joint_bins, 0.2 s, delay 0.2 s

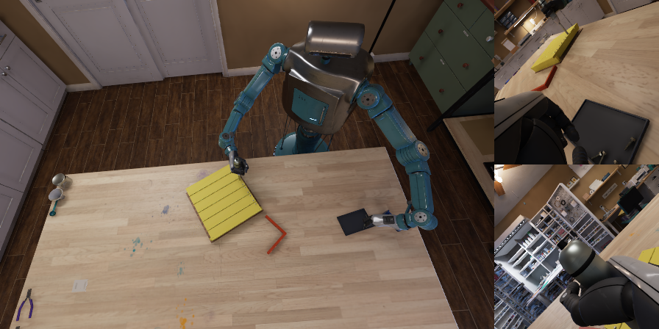R joints 54 18 -34 68 113 -43 15, 629 -12 201, -21 98 -2, 98 20 -3, 0, tips 35 64 103, 20 37 68, 5 37 67. L joints 36 66 -13 54 104 -85 -87, 454 556 59, 3 -5 -100, -54 84 -6, 2, tips 17 -34 106, 18 -60 108, 7 -43 74. Torso joints 237. Base. Camera 955 301 1157, -32 -32 -89, -62 78 -6

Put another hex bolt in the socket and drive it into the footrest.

128 128 128 127 128 127 127 0 128 128 128 128 128 128 129 129 129 128 128 128 128 128 128 128 7 128 128 128 128 128 128 128 128 128 128 128 128 128
